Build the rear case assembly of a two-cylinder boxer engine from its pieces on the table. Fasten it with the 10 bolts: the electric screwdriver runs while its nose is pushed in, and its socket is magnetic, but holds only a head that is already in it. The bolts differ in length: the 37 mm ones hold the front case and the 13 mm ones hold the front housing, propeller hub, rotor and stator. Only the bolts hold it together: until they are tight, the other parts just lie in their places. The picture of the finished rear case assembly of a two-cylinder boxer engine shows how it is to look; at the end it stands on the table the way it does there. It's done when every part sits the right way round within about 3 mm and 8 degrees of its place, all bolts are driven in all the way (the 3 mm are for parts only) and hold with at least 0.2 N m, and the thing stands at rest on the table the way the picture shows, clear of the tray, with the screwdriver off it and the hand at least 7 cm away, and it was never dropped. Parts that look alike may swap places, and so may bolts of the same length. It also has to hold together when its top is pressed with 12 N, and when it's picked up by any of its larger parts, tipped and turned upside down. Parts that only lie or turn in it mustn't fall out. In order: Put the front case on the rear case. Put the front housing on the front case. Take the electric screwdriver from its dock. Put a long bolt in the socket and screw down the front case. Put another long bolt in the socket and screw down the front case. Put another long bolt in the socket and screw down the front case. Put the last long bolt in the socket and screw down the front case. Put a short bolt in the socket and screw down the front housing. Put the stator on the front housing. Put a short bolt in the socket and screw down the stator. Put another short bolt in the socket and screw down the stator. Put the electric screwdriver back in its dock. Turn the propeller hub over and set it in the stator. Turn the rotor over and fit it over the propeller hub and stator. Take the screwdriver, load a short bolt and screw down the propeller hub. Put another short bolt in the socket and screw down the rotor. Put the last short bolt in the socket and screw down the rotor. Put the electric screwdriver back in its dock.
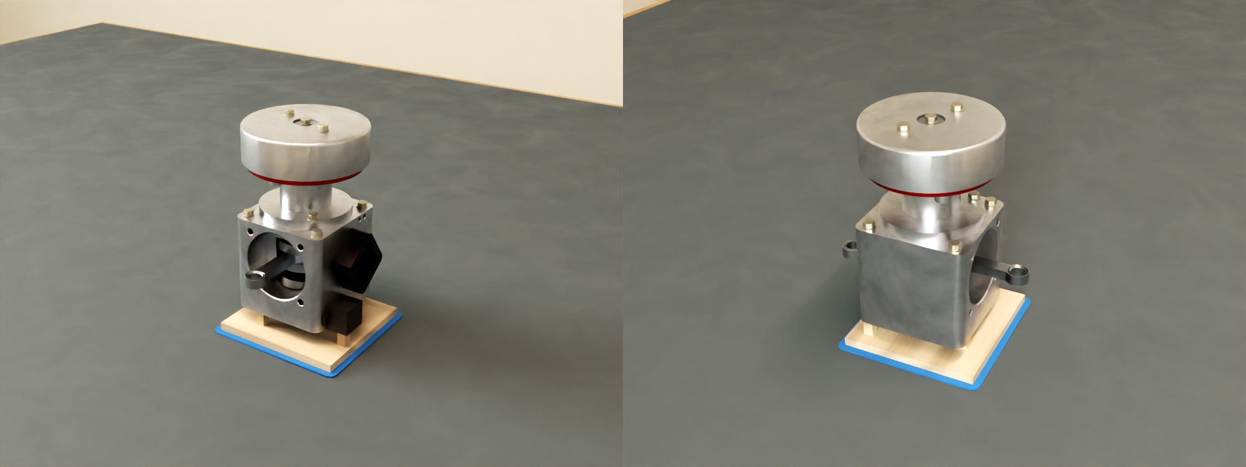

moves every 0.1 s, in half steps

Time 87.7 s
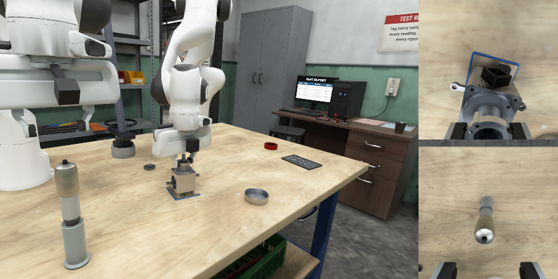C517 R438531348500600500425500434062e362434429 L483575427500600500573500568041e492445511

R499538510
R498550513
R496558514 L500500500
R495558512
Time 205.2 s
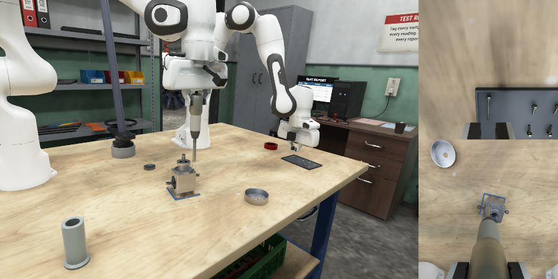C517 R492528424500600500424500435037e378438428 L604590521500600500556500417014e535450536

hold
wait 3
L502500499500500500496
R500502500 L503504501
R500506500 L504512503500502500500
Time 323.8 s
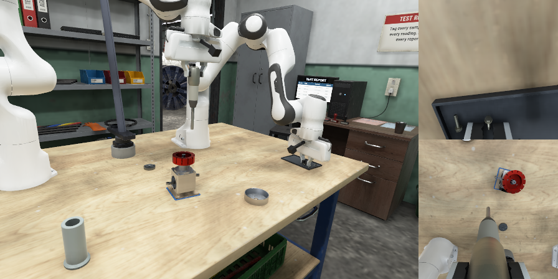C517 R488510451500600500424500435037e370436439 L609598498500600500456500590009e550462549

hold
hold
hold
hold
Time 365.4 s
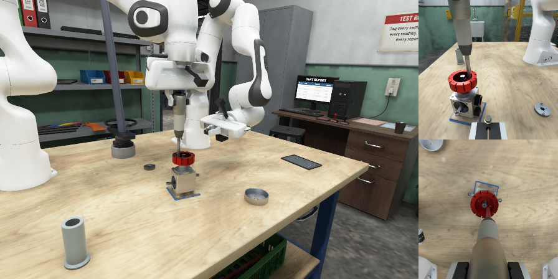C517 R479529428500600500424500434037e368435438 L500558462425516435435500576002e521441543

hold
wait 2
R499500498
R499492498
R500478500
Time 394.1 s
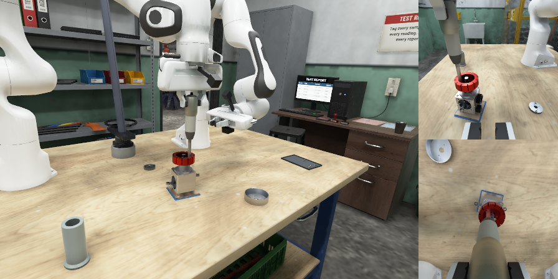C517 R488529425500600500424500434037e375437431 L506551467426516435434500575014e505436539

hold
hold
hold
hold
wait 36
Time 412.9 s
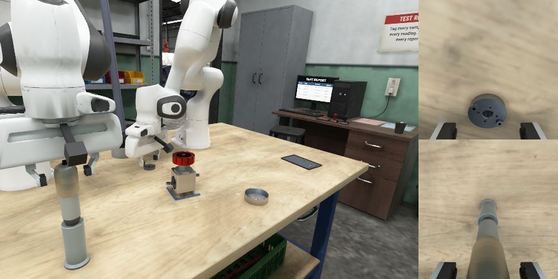C517 R437553351500600500424500435062e367436419 L446593471499600500451500413063e497449506

L499522503
L500520500
L500516500
L500512500
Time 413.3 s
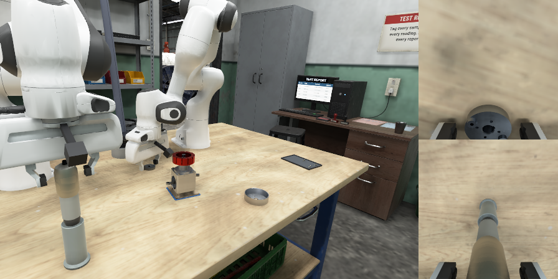C517 R437554351500600500424500435062e367436419 L446597471500600500451500413063e496452501

L500506500
hold
hold
L500500500500500500460
L500500500500500500460
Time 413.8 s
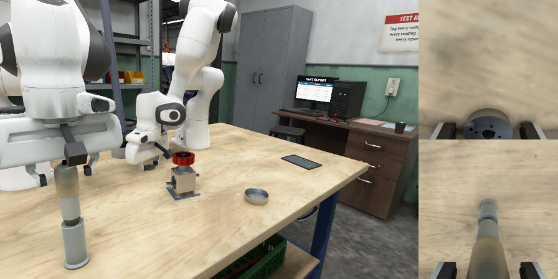C517 R437554351500600500424500435062e367436419 L446598471500600500451500413063e496453500

L500500500500500500460
L500500500500500500460
L500500500500500500490
L500500500500500500490
L500500500500500500490
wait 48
R500496500 L500496500
R500490500 L499490498
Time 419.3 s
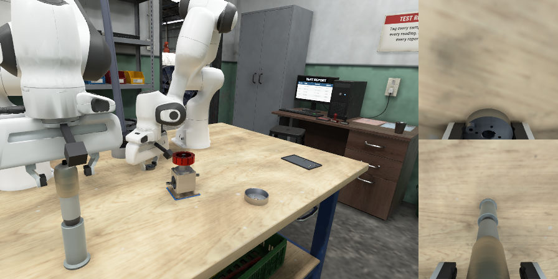C517 R437553351500600500424500435062e367436420 L446598471500600500451500413044e496453501

R501478497 L499478494496500502500
R499466498 L500466491494498506500
R500454500 L498450480491496512500
R502446504502498499500 L497436470487494518500
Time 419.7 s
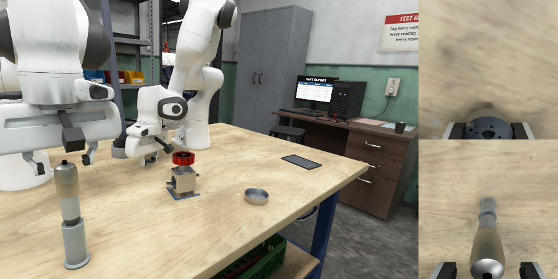C517 R437547351500600500424500435062e365435423 L446591469495600496452494412044e496448507

R505442513505496493500 L498426458482492526500
R507442526510492485500 L495422450478490530500
R512450546519484476500 L496420443475488534500
R512460564526478465500 L499420439475488537500
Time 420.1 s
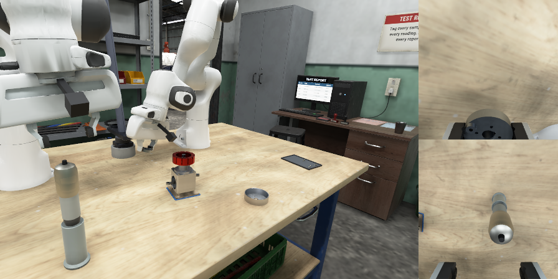C517 R439535357511599508430513430062e360434432 L445575459476595480462472412044e498442518

R516472583530474454500 L501418436476488539500
R516484596533472448500e468500541 L500416434476490540500
R520494603533472443500 L505416434476490540500
R522504602531474440500 L511416432475490541500
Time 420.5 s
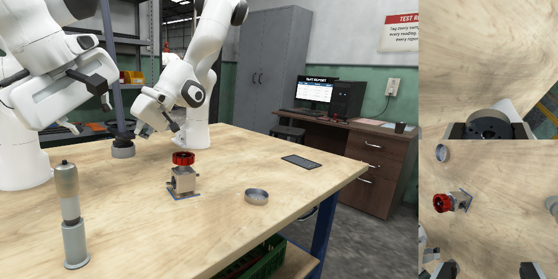C517 R443531376540585534457550425062e353434440 L445558446455581462480449416044e510443522

R524512603528476439500 L516418434477492542500
R527518604525478438500 L519422435477492542500
R529520603523482435500 L527428437477492542500e592554488
R530520600523484433500 L535430442477492542500e616578496
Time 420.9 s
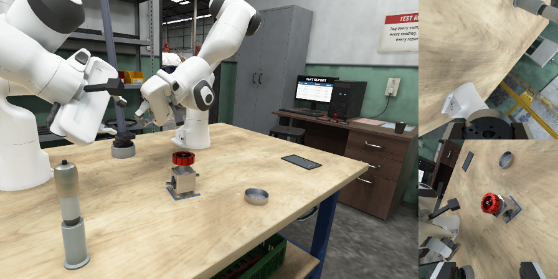C517 R449534398565552555498574432062e351434438 L449541432437557447501433426044e526450520

R533516598522488436500 L551440452478494544500e643610511
R537512592521492438500 L559452466478494544500e649642526
R540508581517496447500 L566474487480496543500
R539504567514498458500 L567492509481496545500
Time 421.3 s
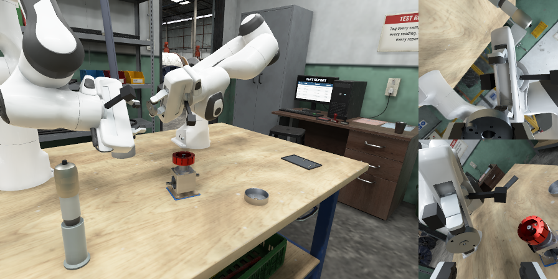C517 R456536417575513565536574443062e361434429 L461531425427529438525427437044e555477526

R535500551508498473500 L556510524483498539500e586686558
R529502536506500485500 L542520532484498534500e554670553
R521500522 L527522529488500525500e526618536
R512502514 L514520522493502516500
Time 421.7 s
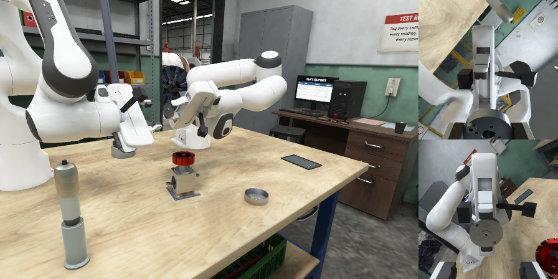C517 R463536425576500566546570446062e368436425 L471534431425504434544428446044e568510537

R506500503 L502512512497502506500
R501502502 L498506505
hold
hold
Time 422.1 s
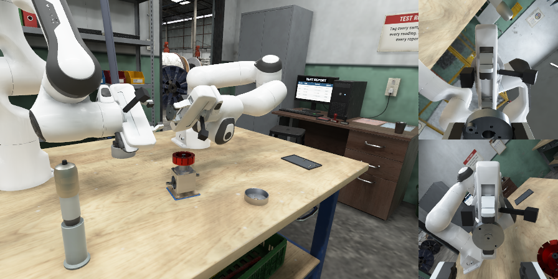C517 R464536426576500565546571447062e368436425 L472536432424500435546429447044e568512537

R500500500
L500500500
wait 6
R504500503
R507500505
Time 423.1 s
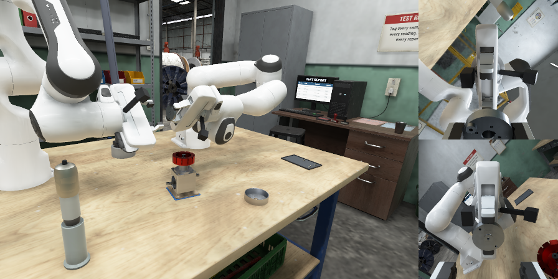C517 R464536426576500565546571446062e368436425 L472536432424500435546429446044e568511536

R514500508
R517500514
R520498519
R520498519
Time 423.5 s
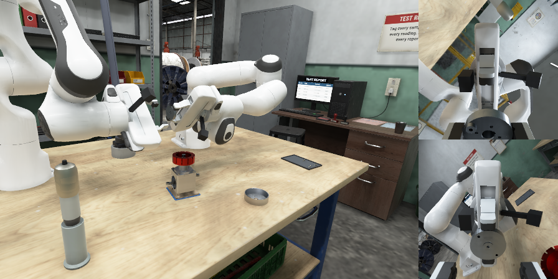C517 R467536429575500566546571447062e370436426 L472536432424501435546429446044e568511536

R519498514
R518500513
R516500512
R511500512
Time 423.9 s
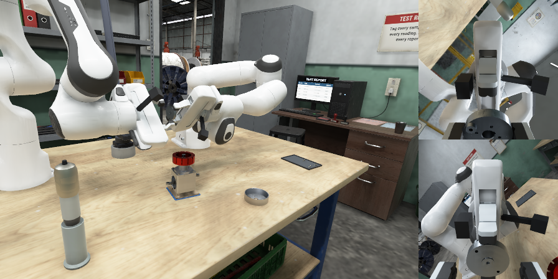C517 R471536432576500566546571447062e371436426 L472536432424501435546429446044e568511536

R508500510
R506500506
hold
hold
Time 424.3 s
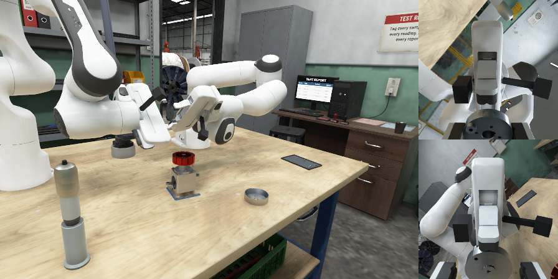C517 R472536433576500565546571447062e372436426 L472536432424500435546429446044e568511536

R500500500500500500460
R500500500500500500460
R500500500500500500460
R500500500500500500460
R500500500500500500460
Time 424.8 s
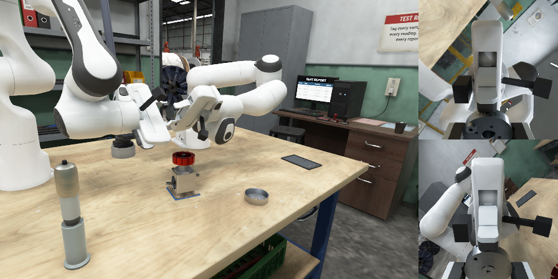C517 R472536433576500565546571446044e372436426 L472536432424500435546429446044e568511536

R500500500500500500490
R500500500500500500490
R500500500500500500490
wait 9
L500500500500500500518
hold
hold
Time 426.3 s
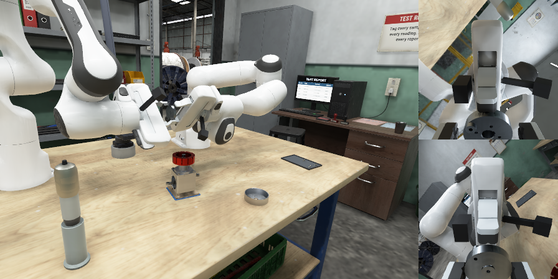C517 R472536433576500565546571446043e372436426 L472536432424500435546429446059e568511536

hold
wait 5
L505500504e501498502
L512502509e502494508
L524502519e502484517
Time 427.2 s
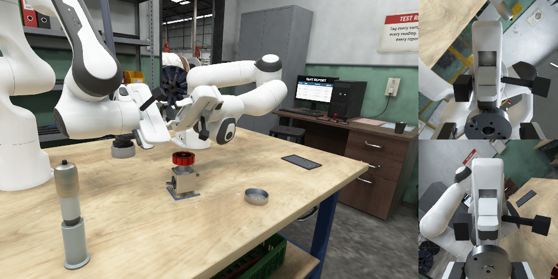C517 R472536433576500565546571446043e372436426 L473536433424500435546429446062e568511538

L532500528e502476524
L538500532e502472529
L538500532e502474529
L531500527500502500500e501480522
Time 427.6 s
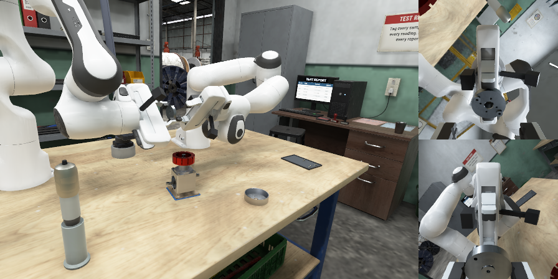C517 R472536433576500565546571446043e372436426 L479536439424501435546429446062e569506544

L521500518
L509500509
hold
hold
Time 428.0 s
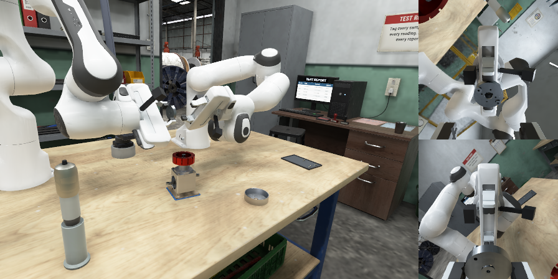C517 R472536433576500565546571446043e372436426 L483536442424500435546429446062e568504546

L500500500
hold
hold
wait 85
R502500499498500501500 L502502499502498499500e501508506
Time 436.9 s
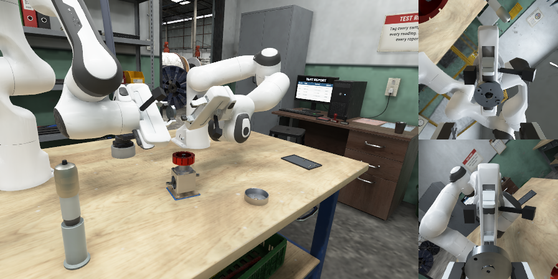C517 R472536433576500565546571446043e372436426 L483536442424501435545429446062e568504546

R502502499492500502500 L508502493504498498500e503508510
R504506500484498504500 L518504483507494496518
R508510498474498507500 L529508470511490492500e499488507
R511514496464496509500 L539512458518488488500e496474505
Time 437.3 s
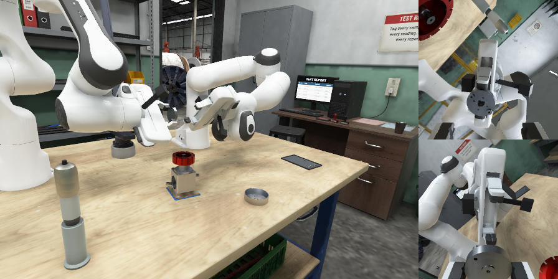C517 R474538433575512565544564437043e370436428 L488538437428508432545431444073e569504548

R513518495454494512500 L549514448524484485500
R515520494449494514500 L555518442526480481500
R515520494447492515500 L555522442530476479500
R515522494448488517500 L553526443534474479500
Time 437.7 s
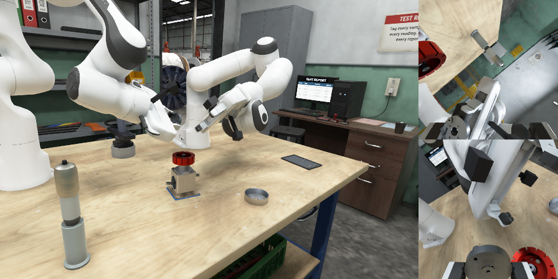C517 R476542432569539561544545422043e368435432 L497541427439528426545436438080e566492545

R514522492449486519500 L555532442538472477500
R512522493449484519500 L554536445539470476500
R512522493449482519500 L555538451541468475500e457426471
R512522493452480520500 L555542463542466477500e457434476
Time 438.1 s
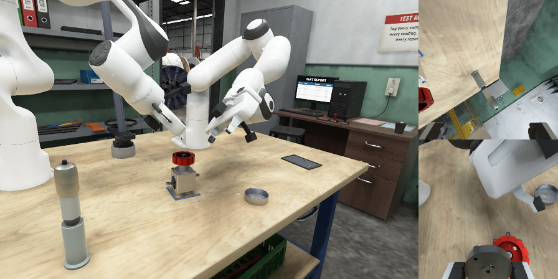C517 R479547430553571547551518416043e370436433 L510549414464561429551449431080e557475538

R511522494452478521500 L553544476542464477500
R511522494454476521500 L556542485541462480500
R511522494457476521500 L554538495541464482500e455450477
R511522494461474524500 L557538505540464485500
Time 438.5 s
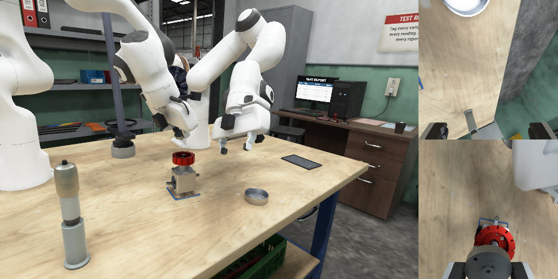C517 R482551428533590529564501423043e375437432 L521558412490583445563463432080e550465533

R509524495462472526500 L559534511541462487500
R506526494463472527500 L561532516541460491500
R503526494467472527500 L557528521539462497500
R503526494471476525500 L555528525538462499500
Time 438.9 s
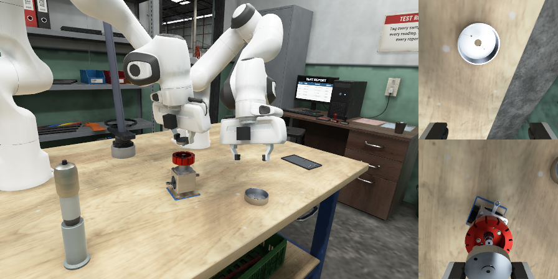C517 R483557427510599509579498438043e381439429 L534565415505595470580478444080e545461530

R503522494477482520500 L549526523537462505500
R501518497484486513500 L542524518534464509500
R501512497492492507500 L534520516529468511500
R498510501497496504500 L524514510522476511500
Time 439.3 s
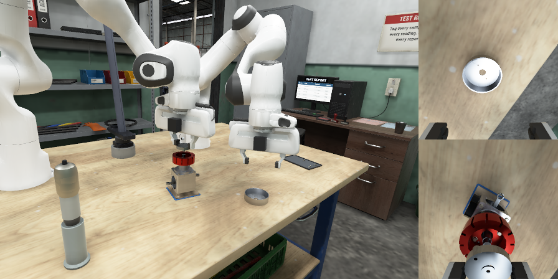C517 R483560426501600499584499445043e386441428 L542570419502600494593496462080e545463527

L516508505515484507500e511516492
L508504502509492504500
hold
hold
hold
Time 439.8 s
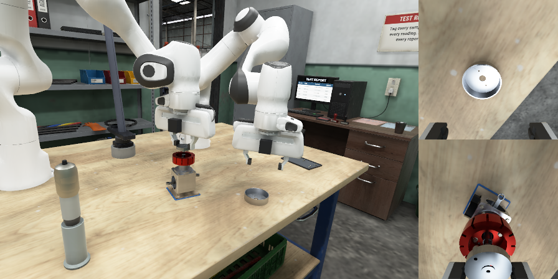C517 R483561426501600499584499446043e387442428 L544571419500600500594500467080e547466526

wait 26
R500502500
R500504500
R500510500
R501514502
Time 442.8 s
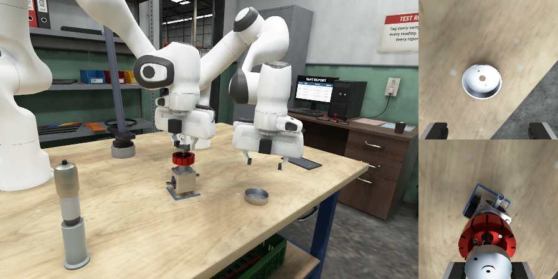C517 R483562426501600499584499445043e387442428 L544571419500600500594500467080e547466526

R501516502
R500512500
R500508500
hold
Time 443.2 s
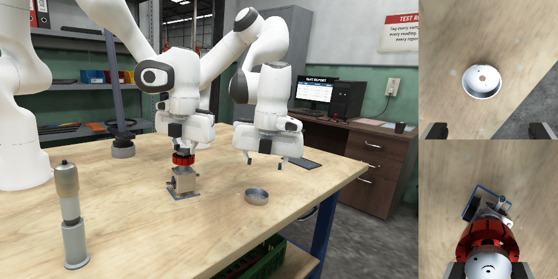C517 R483564427501600499584499446043e389443427 L544571419500600500594500467080e547466526

R500500500
hold
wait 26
R500502500
R500508500500498500500
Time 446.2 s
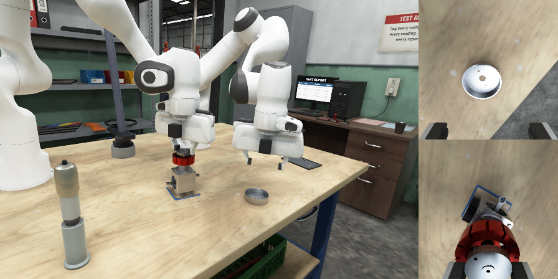C517 R483565427501600499584499446043e389443427 L544571419500600500594500467080e547466526

R498512501500496500500
R498508501
hold
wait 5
R500500500
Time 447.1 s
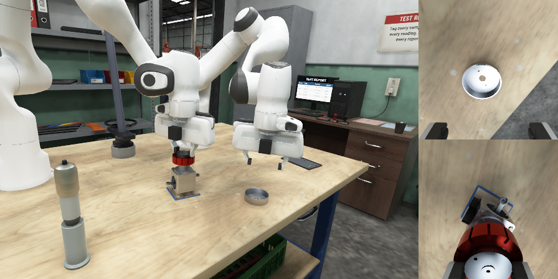C517 R483566427501600499585499447043e390443427 L544571419500600500594500467080e547466526

R500502500
hold
R500502500500500500516
R500502500
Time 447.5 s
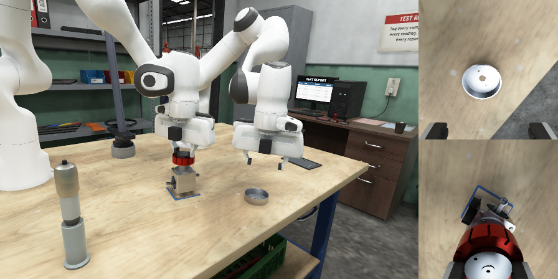C517 R483567427501600499585499447049e390444427 L544571419500600500594500467080e547466526

hold
hold
hold
hold
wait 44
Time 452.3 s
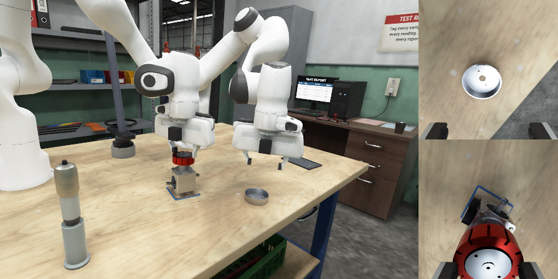C517 R483567427501600499585499447059e390444427 L544571419500600500594500467080e547466526

hold
hold
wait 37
L500502500e483486489
Le458468477
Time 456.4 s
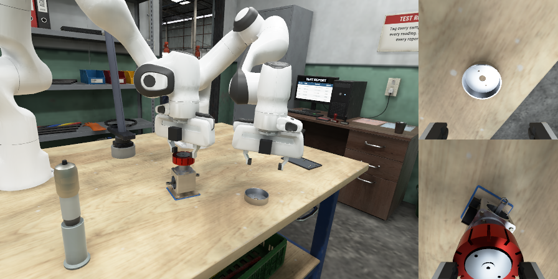C517 R483567427501600499585499447059e390444427 L544571419499600500594501467080e546465525

Le443458472
Le441460471
Le442466473
Le442470473
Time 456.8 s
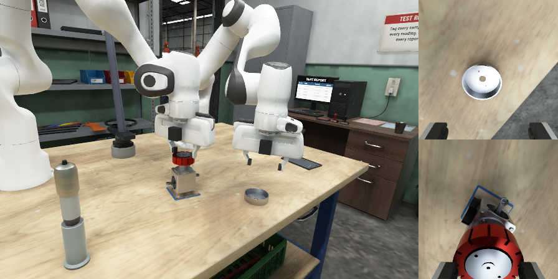C517 R483567427500600499585499447059e390444427 L544571419499600500594501467080e534457519

Le445476475
Le448480476
Le449484478
Le458488482
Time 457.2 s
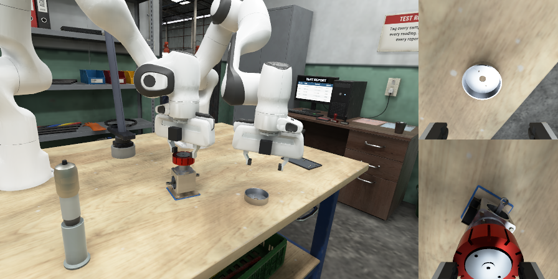C517 R483567427500600499585499447059e390444427 L544571419499600500594501467080e523453514

L500498500
hold
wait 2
L500500500
hold
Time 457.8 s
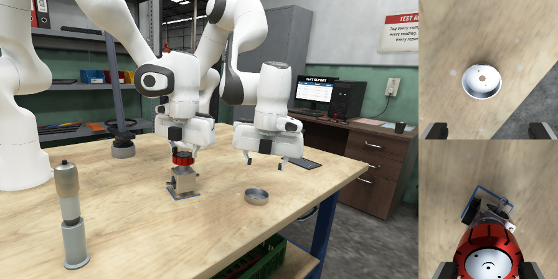C517 R483567427501600499585499447059e390444427 L544571419500600500594500467080e521452513

hold
hold
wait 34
L500502500500498500500
R500496500 L498506501500492500500
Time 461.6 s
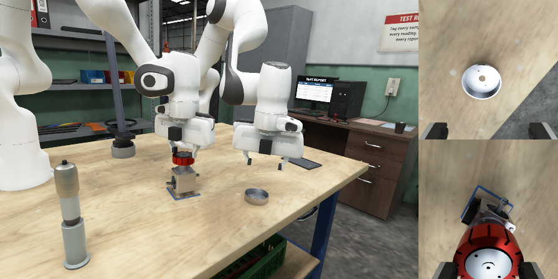C517 R483567427500600499585499447059e390444427 L544571419500600500595500468080e521452513

R499488498 L496514502500486500500
R497476495 L496528500500476500500
R490470490 L494540501500466500500
R479464482 L489552504500456500500
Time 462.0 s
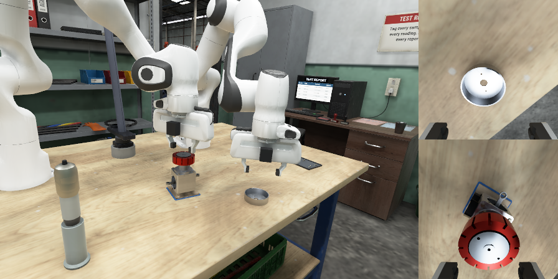C517 R481562425501600499585499447059e387442428 L543577420500600500599500489080e521454510

R466460471 L488554507499452498500
R453464460 L489550506500458500500
R444474451 L494536501500468500500
R436486446 L498524501500480500500
